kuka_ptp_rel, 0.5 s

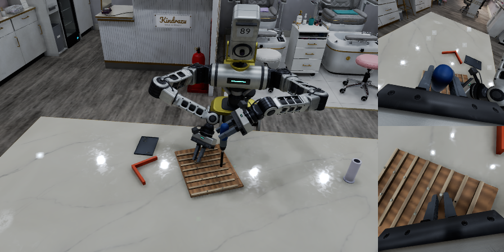R joints 99 34 -117 119 -124 83 -59, 451 -170 34, 47 -28 -84, -49 -87 1, 14. L joints 97 25 -85 82 -64 43 -23, 548 -67 265, 25 -81 -52, -96 -29 1, 34. Torso joints 298. Base. Camera 1492 -57 940, -82 -12 -57, -15 99 0

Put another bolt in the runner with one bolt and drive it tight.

R: PTP_REL {A1 2.11, A2 2.54, A3 1.56, A4 2.19, A5 2.44, A6 0.29, A7 -0.91}
L: GRIP(0.3)
